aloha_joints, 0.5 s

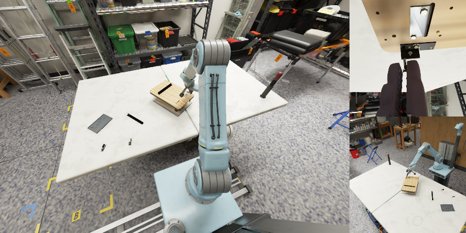R joints 17 39 4 99 -50 30 63, 630 -192 137, 30 -33 -90, 74 67 0, 7. Torso joints 481. Base. Camera 11 159 702, 59 -21 -78, -34 -94 0
[0.292, 0.680, 0.071, 1.734, -0.879, 0.519, 1.097, 0.09, 0.481, 0.000, 0.000, 0.000]

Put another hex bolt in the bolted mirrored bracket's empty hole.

[0.292, 0.698, 0.074, 1.743, -0.921, 0.498, 1.154, 0.11, 0.481, 0.000, 0.000, 0.000]
